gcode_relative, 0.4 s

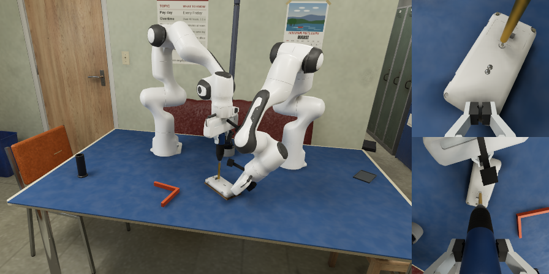R 385 7 242, 0 1 -100, 87 -50 0, 37. L 438 85 45, -17 -62 -77, -96 26 0, 4. Camera 1489 128 681, -92 -16 -36, -18 98 2

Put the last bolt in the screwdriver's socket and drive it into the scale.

T1 G91 G1 X-1.3 Y0.8 Z-1.8 A0.0 B0.0 C0.0 S26.9
T2 G91 G1 X0.0 Y0.0 Z0.0 A0.0 B0.0 C0.0 S7.0
